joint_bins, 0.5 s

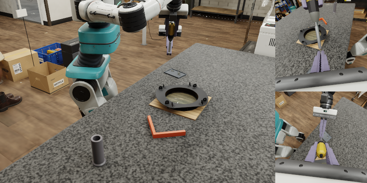R joints 93 47 -78 110 -70 75 -26, 421 -70 1052, 0 50 -87, 100 0 0, 29. L joints 77 49 -95 109 -70 40 -46, 420 22 915, 0 -74 -67, -100 0 1, 3. Torso joints 372. Base. Camera 377 -1290 1400, -9 87 -49, 99 10 0

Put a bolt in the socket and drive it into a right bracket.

128 128 128 128 128 128 128 38 131 126 128 129 127 129 133 0 128 128 128 128
